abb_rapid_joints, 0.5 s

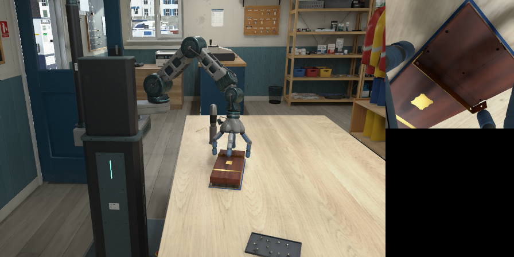R joints 73 35 39 104 15 35 -20, -89 -517 821, -21 3 -98, -13 -99 -1, 128, tips 0 -73 157, 124 0 138, 0 74 157, -124 0 138. Torso joints 588. Base. Camera -1498 -456 1374, 95 8 -30, 8 -100 -1
MoveAbsJ [73.2,35.4,39.0,103.6,14.7,34.6,-19.9], vmax, fine, tool0;
g_MoveTo 128.1;
Set_thumb [0.0,-73.5,156.8];
Set_index [123.9,0.0,138.2];
Set_middle [0.0,73.7,157.2];
Set_ring [-124.0,0.0,138.2];
Set_torso [587.7];
Set_base [0.0,0.0,0.0];

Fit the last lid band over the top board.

MoveAbsJ [73.1,35.4,38.9,103.6,14.7,34.6,-19.9], vmax, fine, tool0;
g_MoveTo 97.7;
Set_thumb [0.0,-56.7,156.9];
Set_index [123.7,0.0,138.4];
Set_middle [0.0,58.1,157.2];
Set_ring [-123.3,0.0,138.3];
